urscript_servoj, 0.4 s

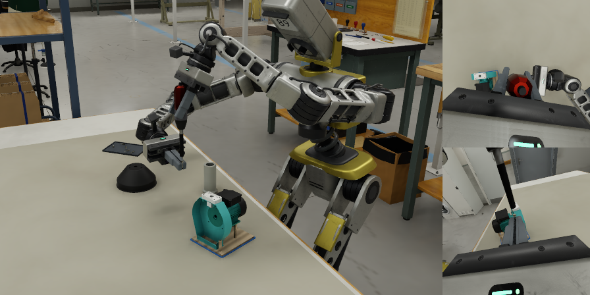R joints 61 42 -64 83 142 -46 103, 538 -50 176, 17 97 -16, 99 -17 0, 3. L joints 100 1 -61 67 64 -101 45, 550 -42 330, 48 -12 -87, -26 -97 -1, 30. Torso joints 314. Base. Camera 1278 920 724, -62 -68 -38, -74 67 1
servoj([1.0664, 0.7280, -1.1143, 1.4523, 2.4845, -0.7983, 1.8046]) # right
rq_move(249) # right
servoj([1.7393, 0.0133, -1.0670, 1.1773, 1.1192, -1.7626, 0.7814]) # left
rq_move(185) # left
set_torso([0.314])
set_base([0.000, 0.000, 0.0000])

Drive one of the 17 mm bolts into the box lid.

servoj([1.0666, 0.7288, -1.1145, 1.4537, 2.4844, -0.7980, 1.8044]) # right
rq_move(243) # right
servoj([1.7197, 0.0205, -1.0720, 1.2064, 1.1113, -1.7594, 0.7981]) # left
rq_move(255) # left
